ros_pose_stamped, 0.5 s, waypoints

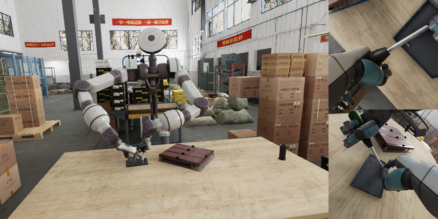R 589 -224 14, 0 0 -100, 0 100 0, 0, tips 44 95 117, 39 137 150, 8 50 80. L 396 -185 50, -43 -78 -46, 37 -62 70, 0, tips 48 -76 128, 30 -51 81, 7 -50 81. Base. Camera 1887 -155 630, -97 13 -19, 14 99 -3
right_pose: {position: {x: 0.5886, y: -0.2239, z: 0.0144}, orientation: {x: -0.001, y: -1.000, z: -0.002, w: 0.002}}
right_gripper: {position: 0.0000}
right_thumb: {thumb_x: 0.0443, thumb_y: 0.0954, thumb_z: 0.1171}
right_index: {index_x: 0.0395, index_y: 0.1366, index_z: 0.1495}
right_middle: {middle_x: 0.0077, middle_y: 0.0499, middle_z: 0.0803}
left_pose: {position: {x: 0.3959, y: -0.1849, z: 0.0498}, orientation: {x: 0.851, y: 0.069, z: -0.290, w: 0.433}}
left_gripper: {position: 0.0000}
left_thumb: {thumb_x: 0.0476, thumb_y: -0.0765, thumb_z: 0.1279}
left_index: {index_x: 0.0299, index_y: -0.0505, index_z: 0.0813}
left_middle: {middle_x: 0.0072, middle_y: -0.0503, middle_z: 0.0806}
base: {forward: 0.0000, left: 0.0000, turn_left: 0.000}

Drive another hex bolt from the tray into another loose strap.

right_pose: {position: {x: 0.5907, y: -0.2271, z: 0.0251}, orientation: {x: 0.004, y: -1.000, z: 0.001, w: 0.000}}
right_thumb: {thumb_x: 0.0444, thumb_y: 0.0955, thumb_z: 0.1167}
right_index: {index_x: 0.0401, index_y: 0.1361, index_z: 0.1497}
right_middle: {middle_x: 0.0078, middle_y: 0.0501, middle_z: 0.0802}
left_pose: {position: {x: 0.3958, y: -0.1846, z: 0.0570}, orientation: {x: 0.851, y: 0.068, z: -0.290, w: 0.432}}
left_thumb: {thumb_x: 0.0462, thumb_y: -0.0796, thumb_z: 0.1259}
left_index: {index_x: 0.0315, index_y: -0.0576, index_z: 0.0723}
left_middle: {middle_x: 0.0069, middle_y: -0.0560, middle_z: 0.0743}
base: {forward: -0.0002, left: 0.0001, turn_left: 0.000}
